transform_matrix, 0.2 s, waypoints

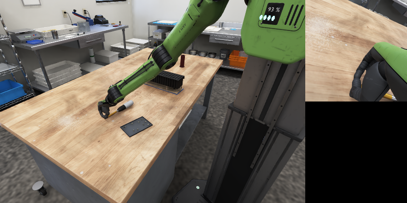R 312 -631 17, 16 -3 -99, 2 -100 4, 0, tips 17 39 106, 19 51 108, 7 45 64, -10 42 57. Base. Camera 571 132 606, -53 -65 -54, -78 63 0
matrix: 0.987 0.023 0.156 0.312 0.029 -0.999 -0.033 -0.631 0.155 0.037 -0.987 0.017; gripper: 0.000; thumb: 0.017 0.039 0.106; index: 0.019 0.051 0.108; middle: 0.007 0.045 0.064; ring: -0.010 0.042 0.057
base: 0.000 0.000 0.000

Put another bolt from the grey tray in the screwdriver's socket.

matrix: 0.986 0.016 0.165 0.319 0.020 -1.000 -0.024 -0.630 0.165 0.026 -0.986 0.010; thumb: 0.018 0.042 0.104; index: 0.020 0.047 0.106; ring: -0.010 0.041 0.058
